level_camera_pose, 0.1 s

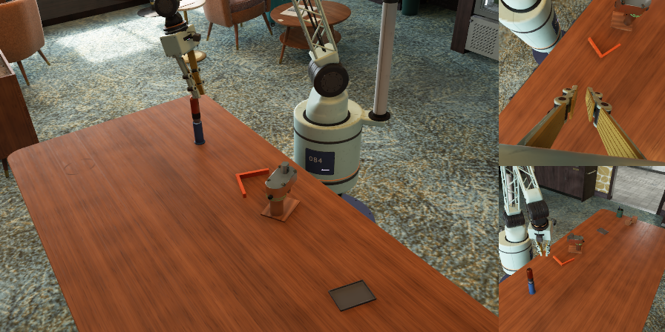R -251 860 1772, 22 97 -11, -47 1 -88, 22. Base. Camera 1161, -3 57 82, 100 6 0
R437715693522597489453501412022 B500500500

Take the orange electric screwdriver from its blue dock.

R437715693521597490453501412022 B477470502
